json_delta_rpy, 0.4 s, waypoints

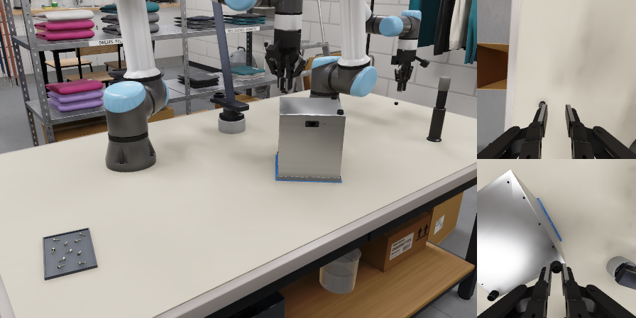R 309 -28 238, -1 -1 -100, -94 -34 1, 15. L 196 742 96, 3 -3 -100, 17 -98 4, 28. Camera 1220 -866 521, -74 54 -39, 59 81 0

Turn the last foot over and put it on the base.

{"right": {"position": {"x": -0.1, "y": 0.1, "z": 0.1}, "rotation": {"roll": 0.0, "pitch": 0.0, "yaw": -0.1}, "grip": 0.11}, "left": {"position": {"x": -33.9, "y": 21.1, "z": -42.7}, "rotation": {"roll": 1.6, "pitch": 1.9, "yaw": 0.0}}}
